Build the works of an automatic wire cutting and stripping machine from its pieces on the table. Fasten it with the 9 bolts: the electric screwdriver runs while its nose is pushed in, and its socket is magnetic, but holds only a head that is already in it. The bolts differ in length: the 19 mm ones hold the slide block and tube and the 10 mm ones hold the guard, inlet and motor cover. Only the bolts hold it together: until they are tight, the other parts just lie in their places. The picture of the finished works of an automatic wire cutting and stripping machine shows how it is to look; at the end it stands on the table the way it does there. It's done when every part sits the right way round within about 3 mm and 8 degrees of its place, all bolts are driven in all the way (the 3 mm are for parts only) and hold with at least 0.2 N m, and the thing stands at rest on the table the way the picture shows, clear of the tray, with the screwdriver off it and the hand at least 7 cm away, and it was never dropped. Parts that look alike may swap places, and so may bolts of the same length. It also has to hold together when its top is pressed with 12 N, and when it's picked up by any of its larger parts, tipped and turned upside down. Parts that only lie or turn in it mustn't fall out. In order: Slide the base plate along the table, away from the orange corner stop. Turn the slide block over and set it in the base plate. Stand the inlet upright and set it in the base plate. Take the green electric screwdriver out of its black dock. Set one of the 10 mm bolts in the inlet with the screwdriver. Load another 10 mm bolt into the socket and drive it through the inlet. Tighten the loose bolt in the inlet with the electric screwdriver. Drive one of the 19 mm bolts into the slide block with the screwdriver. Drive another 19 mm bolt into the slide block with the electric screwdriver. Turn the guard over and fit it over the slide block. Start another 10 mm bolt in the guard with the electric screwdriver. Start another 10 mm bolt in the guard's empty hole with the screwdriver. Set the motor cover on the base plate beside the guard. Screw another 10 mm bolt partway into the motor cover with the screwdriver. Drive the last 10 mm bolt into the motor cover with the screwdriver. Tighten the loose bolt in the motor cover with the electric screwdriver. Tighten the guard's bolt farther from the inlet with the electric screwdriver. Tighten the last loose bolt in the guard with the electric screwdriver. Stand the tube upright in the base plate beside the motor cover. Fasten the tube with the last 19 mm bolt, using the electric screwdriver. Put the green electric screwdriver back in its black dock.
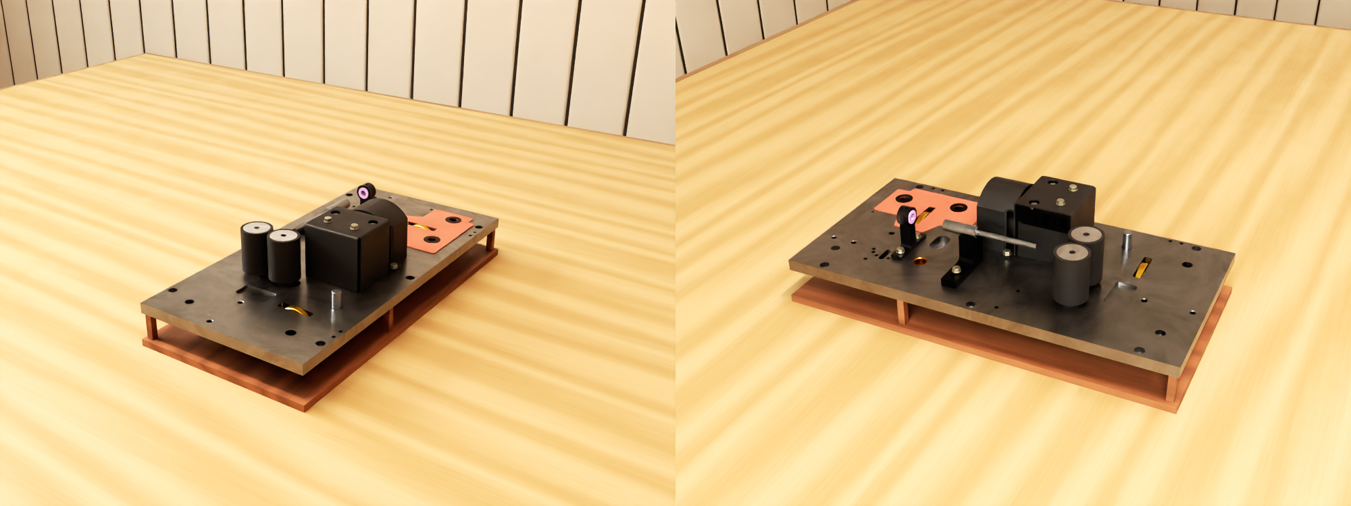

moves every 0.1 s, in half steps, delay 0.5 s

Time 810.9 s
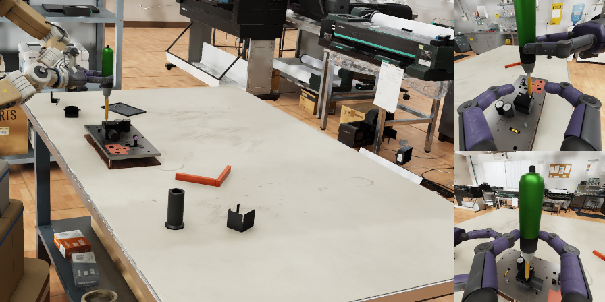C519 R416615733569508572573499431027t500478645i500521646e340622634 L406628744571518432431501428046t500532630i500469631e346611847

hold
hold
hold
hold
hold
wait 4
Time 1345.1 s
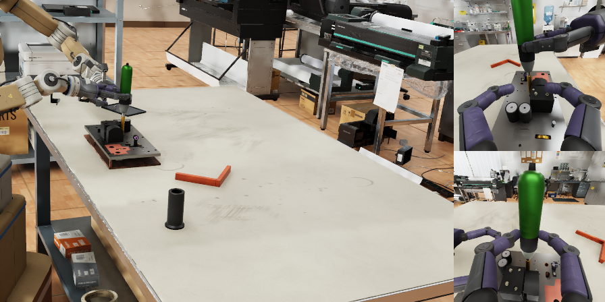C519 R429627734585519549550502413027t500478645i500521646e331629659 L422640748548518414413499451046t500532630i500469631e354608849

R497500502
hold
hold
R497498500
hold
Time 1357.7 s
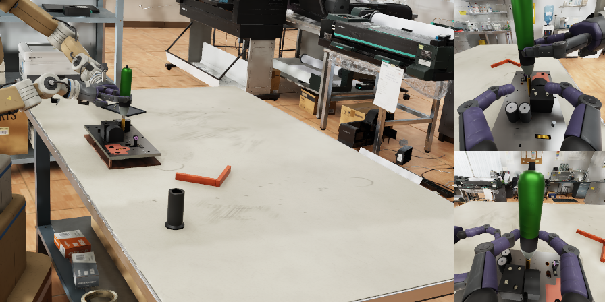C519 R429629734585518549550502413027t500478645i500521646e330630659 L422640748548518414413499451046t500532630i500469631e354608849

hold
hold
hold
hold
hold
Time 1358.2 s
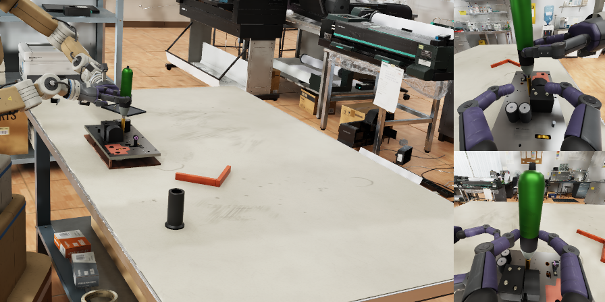C519 R430630734585518549550502413027t500478645i500521646e330630660 L422640748548518414413499451046t500532630i500469631e354608849

hold
R496502498
hold
hold
hold
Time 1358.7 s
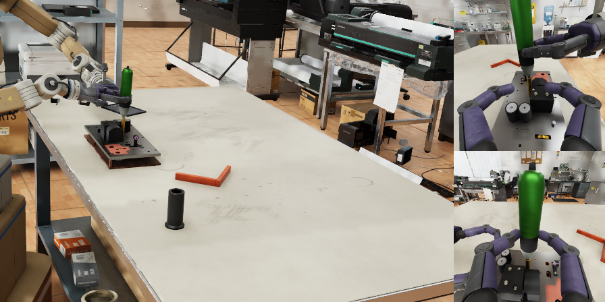C519 R430630734585518549550502413027t500478645i500521646e330630660 L422640748548518414413499451046t500532630i500469631e354608849

hold
hold
hold
hold
L501496494
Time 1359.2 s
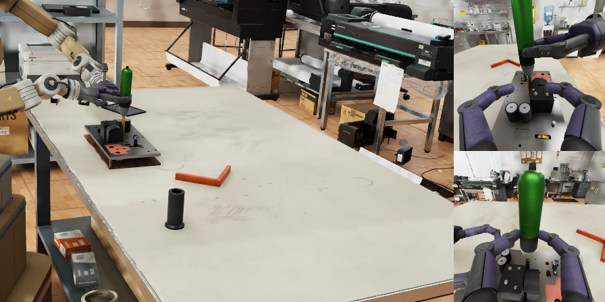C519 R429630734585518549550502413027t500478645i500521646e330630659 L422640748548518414413499451046t500532630i500469631e354608849

R497498500 L511492482
R497496500 L521488467
L527486453
L529486449
L526486451
L520490463t500496500i500505500
R498498501 L514492475
L508494487t500495500i500505500
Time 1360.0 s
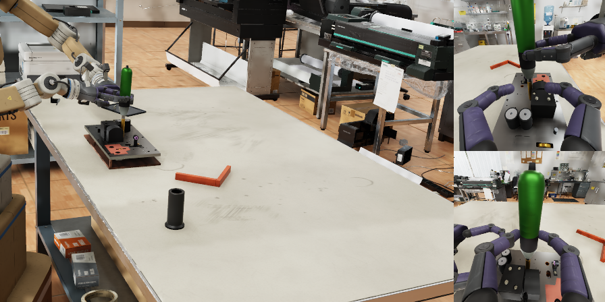C519 R429629734585518549550502413027t500478645i500521646e330630659 L424640744548518414413499451046t500532630i500469631e356608845

Lt500495500i500505500
Li500505500
Lt500497500i500505500
Lt500497500i500505500
Lt500497498i500507497
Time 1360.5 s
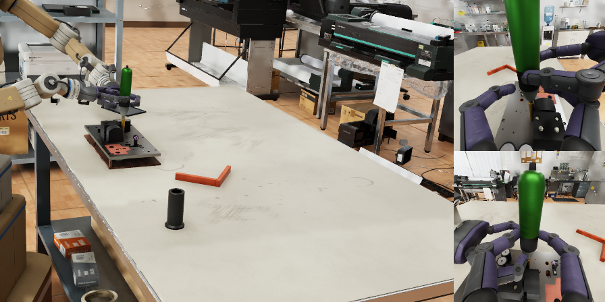C519 R429629734585519549550502413027t500478645i500521646e330630659 L431637734548518414413499451041t500529630i500472631e360607834

Lt500491495i500517491
Lt500485491i500525484
hold
L497496502t500484492i500526485
hold
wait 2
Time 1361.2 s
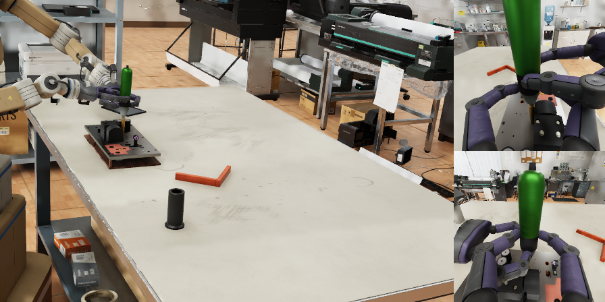C519 R429629734585519549550502413027t500478645i500521646e330630659 L431637733548518414413499451029t500524629i500478630e360607833

Lt500484492
hold
R500500500t500519493i500472488
Rt500504499i500493498
Rt500498500i500501500
Rt500497500i500503500
Rt500495500i500506500
Rt500495500i500507500
Rt500496500i500505500
Rt500499500
hold
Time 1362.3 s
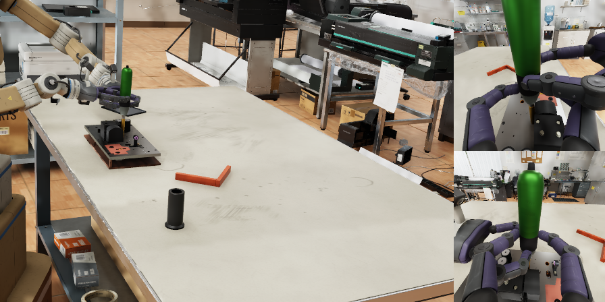C519 R429629734585519549550502413030t500476646i500522646e330630660 L432637733548518414413499451027t500523629i500479630e360607833

hold
hold
R498496501498500501500
R497496502496500505500
R497494502494498509500
R497496502494498509500
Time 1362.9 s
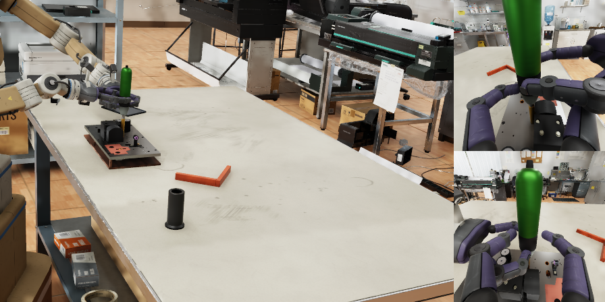C519 R430630734585519549550502413042t500470646i500529646e330630660 L431637733548518414413499451027t500523629i500479630e360607833

R498496501495500506500
R498494501496500505500
hold
hold
hold
hold
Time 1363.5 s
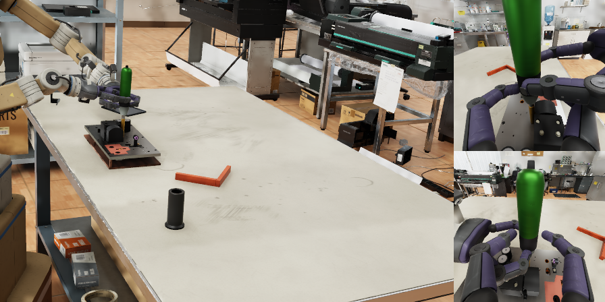C519 R429630734584525549550502413042t500470646i500529646e332629659 L431637733548518414413499451027t500523629i500479630e360607833

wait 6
R497498502
R498500504
hold
hold
hold
hold
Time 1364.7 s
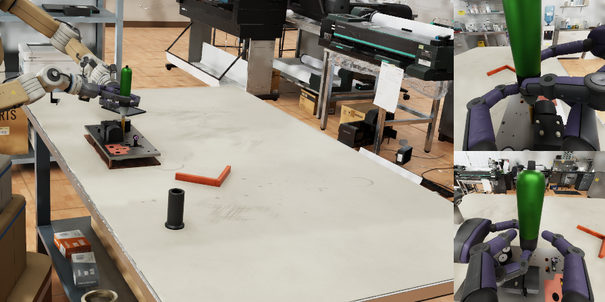C519 R430629734583527549550502413042t500470646i500529646e333628659 L431637733548518414413499451027t500523629i500479630e360607833

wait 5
Rt500501500i500499500
Rt500505500i500496500
hold
Rt500505500i500496500
Rt500505500i500496500
Rt500505500i500496500
Rt500499500i500499500
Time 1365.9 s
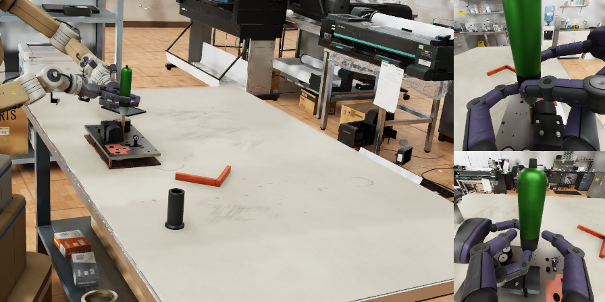C519 R430630734583527549550502413042t500471646i500529646e333628659 L431637733548518414413499451027t500523629i500479630e360607833

Rt500511496i500484495
Rt500521491i500469487
Rt500529486i500460479
Rt500528487 Li500525486
Rt500528487i500461479
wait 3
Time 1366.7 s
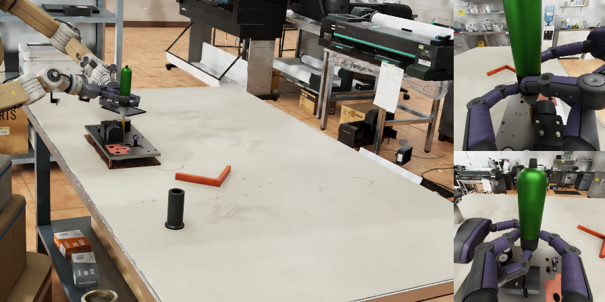C519 R430630734583527549550502413027t500478645i500522646e333628659 L431637733548518414413499451027t500523629i500479630e360607833

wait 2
R497496500 L498494501
R497494500
R496494501 L498492501
R496492501
L498492501
Ri500460479
R494496499 L498494501
hold
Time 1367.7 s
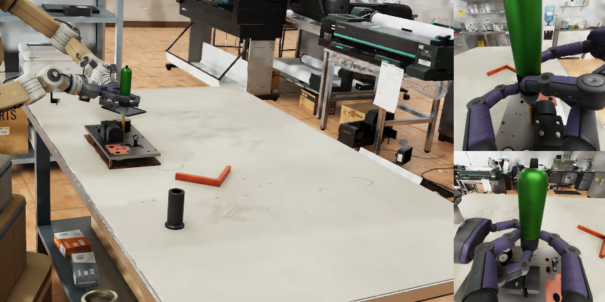C519 R430630734583528549550502413027t500479645i500522646e333628659 L431637733548518414413499451027t500523629i500479630e360607833

hold
Li500524487
R496496501 Lt500492497i500513495
R497494502 Lt500501500i500501500
R497492502 L500492503t500502500i500498500
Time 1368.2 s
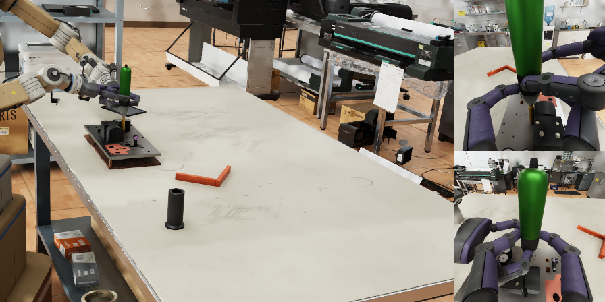C519 R429629734583527549550502413027t500479645i500522646e333628659 L431636733548518414413500451027t500523629i500479630e360607833

R497488502 L495490504t500504500i500496500
R496482501 L491488511t500508501i500490500
R497476500 L487490522t500509501i500489500
R497474500 L480492537t500505500i500493500e494494539
R498476501 L473494547t500500499
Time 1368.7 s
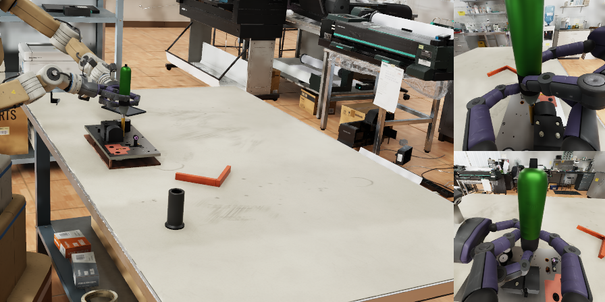C519 R429629734583527548550502413027t500479645i500523646e333628659 L431636733548518414413500451029t500525630i500479630e360606833

R501480502 L471496551
R500484503 L471498546
L476498535
L482498523
L488500514
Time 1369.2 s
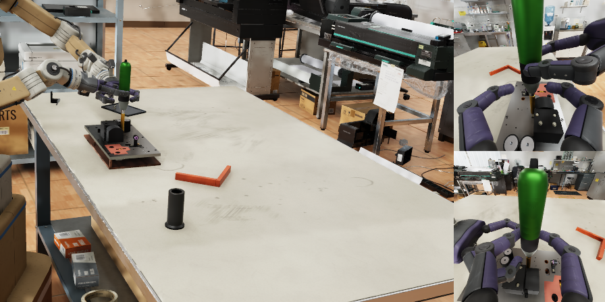C519 R429625734583527549550502413027t500479645i500522646e334627659 L429634739549518414413500451049t500534630i500468630e359606839

L494498505
Rt500527488
hold
hold
hold
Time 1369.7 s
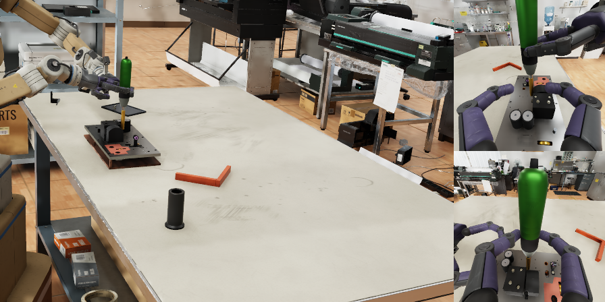C519 R429623735583527549550502413027t500479645i500522646e336627659 L423635748548518414413500451047t500532630i500468630e355606850

hold
Ri500460478
hold
hold
hold
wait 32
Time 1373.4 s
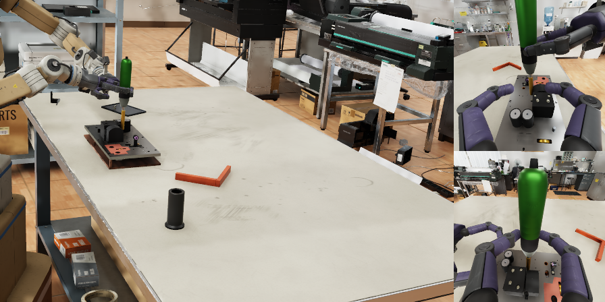C519 R430623735583527549550502413027t500479645i500522646e336627659 L423635748548518414413499451047t500532630i500468630e354606851

hold
hold
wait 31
Rt500526488
hold
hold
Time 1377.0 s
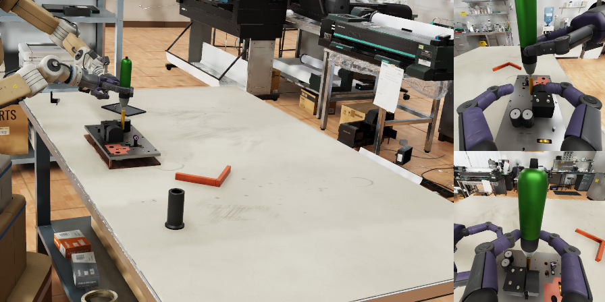C519 R430623735583527549550502413027t500479645i500522646e336627659 L423635748548518414413499451047t500532630i500468630e354606851

hold
hold
Ri500460477
hold
hold
Ri500460478
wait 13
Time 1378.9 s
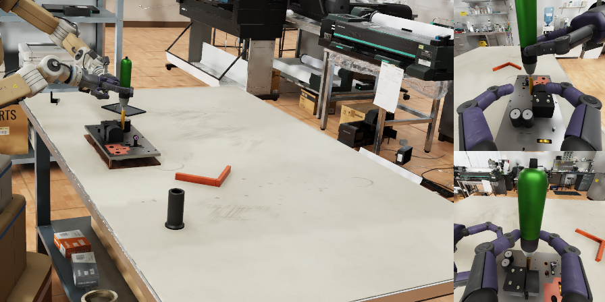C519 R430623735583527549550502413027t500479645i500522646e336627659 L423635748548518414413499451047t500532630i500468630e354606851

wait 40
Lt500496500i500505500
R497488500 L494498509501500502500t500489500i500512500
R496480498 L489500523504500505500t500488500i500512500
R494466499497498500500 L485504543508500507500t500488500i500512500e494478536
R494458502496494498500i500460477 L479506560510500510500t500492500i500505500
R489456505490488493500e528474484 L475512578513500515500i500505500
R483462510485482489500 L473514589517502517500t500505500i500503499
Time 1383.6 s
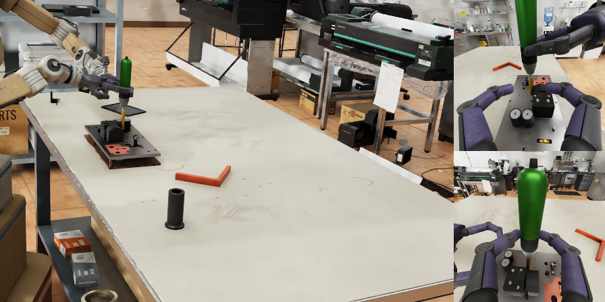C519 R430623735583527549550502413027t500479645i500522646e336627659 L423635748548518414413499451046t500532630i500469630e354606851

R473474517478474484500 L471516596519502519500t500500497i500512495
R466486525475468479500 L470514598519500519500t500492494i500520489
R456492532472462476500 L469514600519500519500t500487493i500520488
R447496536471462474500 L468516595520500520500t500491497i500510495e473452544
R442502540472462471500 L469518597521498522500t500503504i500487507
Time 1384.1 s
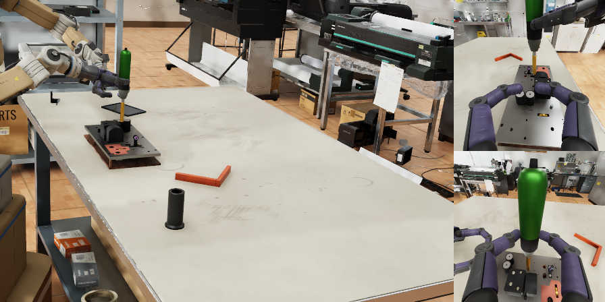C519 R428615735582527551554498416027t500479645i500522646e339624657 L419637761547528416413496450017t500516630i500483630e351600862

R440506546475460469500i500460478 L471516596521498522500t500504504i500488507
R437512549476462468500 L474518596523498521500t500504504i500489506
R431514551478462467500 L475518598525498524500t500502502
R426520551480462465500 L475520598528498524500
R429522549481462464500 L478522593529496526500
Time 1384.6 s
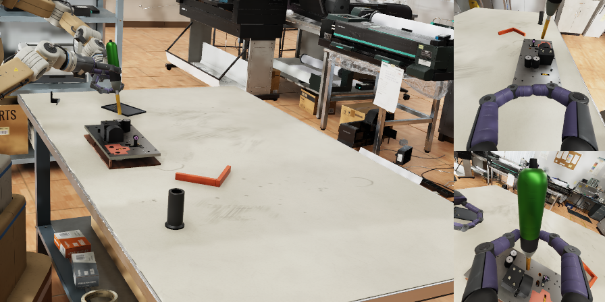C519 R419612742570526566571468437027t500479645i500522645e342619652 L411642786541548423415490449000t500511625i500498623e342589876

R429528549483462463500 L484526591533494528500
R429532549484462462500 L490530589538494532500e537474483
R434538548489464461500e495512514 L497536587543492535500
R441544548491464460500 L501540583549490536500
R440552544492464459500 L503538572552488537500
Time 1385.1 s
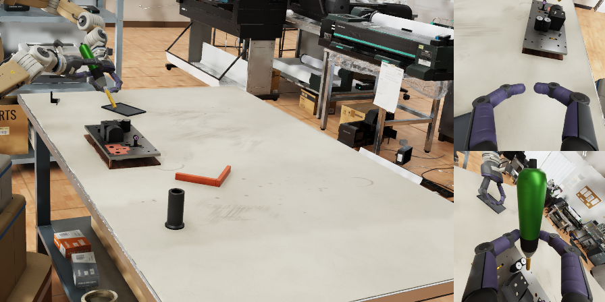C519 R401616756552524582572437473027t500478645i500522645e340620651 L404648812531570436419485444012t500515630i500486630e336580884

R438556538492466459500 L505534558549490533500
R442560535495466456500 L508524541539492526500
R451560531498466457500i500461478 L506514525527494517500
R459564525499468461500 L504506512519496509500
R467560519500474466500
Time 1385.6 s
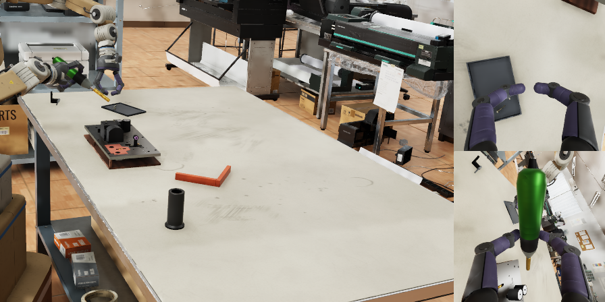C519 R384626769531520593549413503027t500478645i500522645e338623655 L402658836512593464428483433012t500515630i500486631e345574879

R478548511501482474500 L499498498503500500500
R485534503500488483500t500528488
R492516499499494491500i500462479
R496502498
hold
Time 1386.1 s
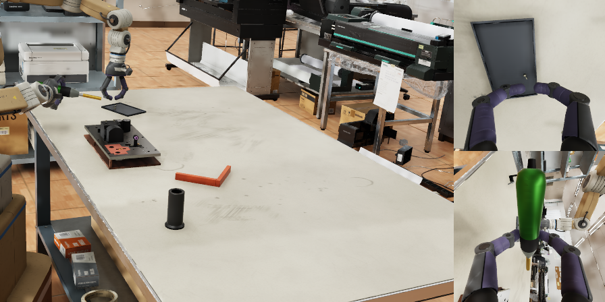C519 R370643779508516598511402515027t500478645i500521645e338626660 L403665847494599492435490425012t500515630i500486631e359574864

L496496498
hold
hold
Rt500529487
hold
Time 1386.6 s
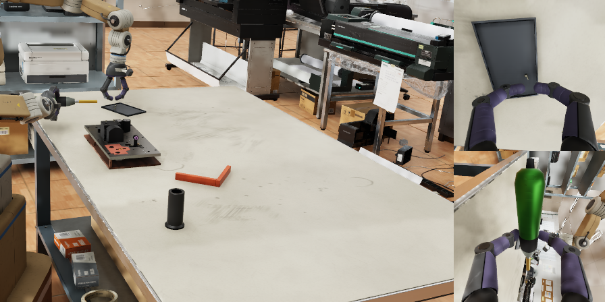C519 R367651780501515599496401515027t500477646i500521645e339626663 L403665847493600493435490424012t500515630i500486631e360574864

hold
hold
Ri500463480
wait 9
L497500500t500498500i500501500
L498504501
L500512500
L499522498
L499528498
L497526500
L497518500
L497510500
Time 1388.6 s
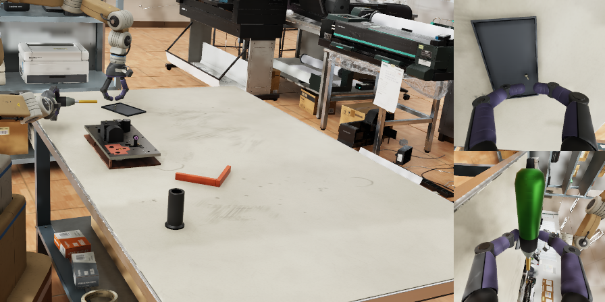C519 R367651780501515599496401515027t500477646i500521645e339626663 L403666847493600493435490424011t500514630i500486631e360574863

Ri500463481
hold
hold
hold
hold
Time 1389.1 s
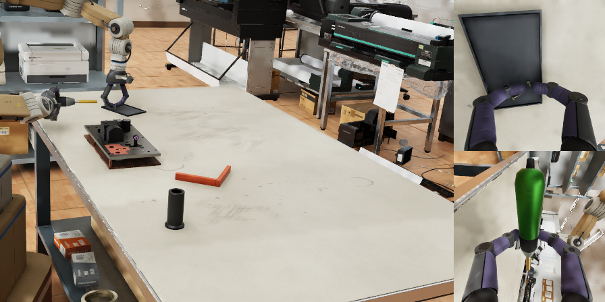C519 R367651780501515599496401515027t500477646i500521645e339626663 L403672847493600493435490424010t500513630i500487630e361578861

hold
L496498498
Rt500529486
L496498498
L498498497
Lt500496500i500505500
L499498498
L497498500t500496500
L496498498t500496500i500505500
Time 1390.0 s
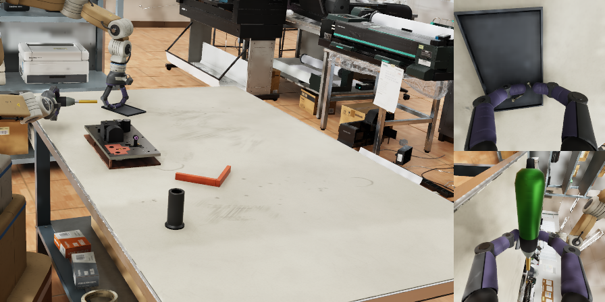C519 R367651780501515599496401515027t500477646i500521645e339626663 L403673848493600493435490424010t500513630i500487630e361579861

L496498498t500496500i500504501
L496500498t500496500i500504501
Lt500500499i500502499
Lt500498497i500504497
hold
Lt500496497i500506497
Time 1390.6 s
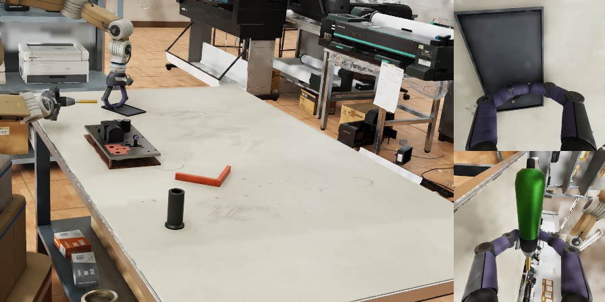C519 R367651780501515599496401515027t500477646i500521645e339626663 L403674848493600493435490424000t500508630i500492630e361579861

Lt500496498
hold
hold
L498500497
hold
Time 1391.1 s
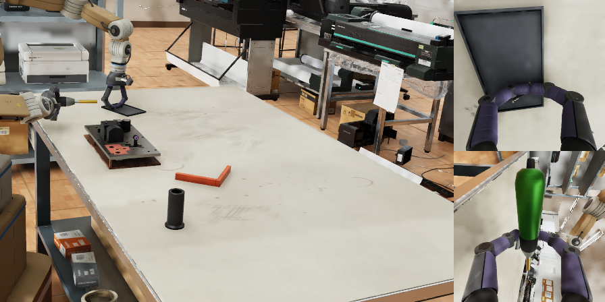C519 R367651780501515599496401515027t500477646i500521645e339626663 L403674848493600493435490424000t500508630i500494630e361579861

hold
hold
hold
L496500498
hold
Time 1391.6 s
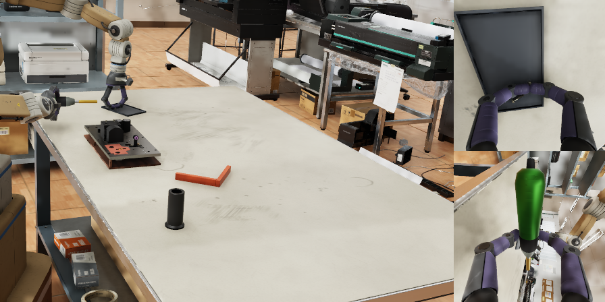C519 R367651780501515599496401515027t500477646i500521645e339626663 L403674848493600493435490424000t500508630i500494630e361579861

Ri500463482
Le491554491
hold
Rt500529486i500463481
hold
L494498499
L494494499502500499500
L498492501503500498500
L501490504505500496500
L505490506506500495500
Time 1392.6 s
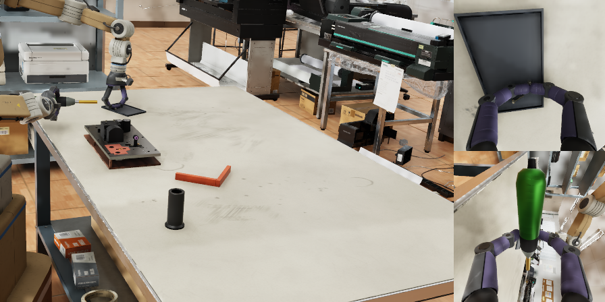C519 R367651780501515599496401515027t500478645i500521646e339627663 L404674847494600493435490424000t500508630i500494630e359586861

L506492508507500492500
L505498511507500492500
L501500509506500495500
L501500504505500496500
hold
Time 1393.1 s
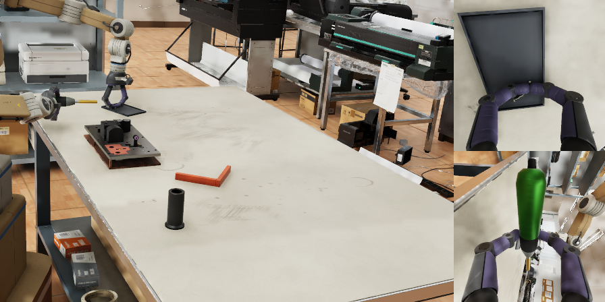C519 R367651780501515599496401515027t500478645i500521646e339627663 L404673848495600495435493424000t500507630i500494630e359585862

hold
L497496500
hold
hold
Lt500497499i500507496
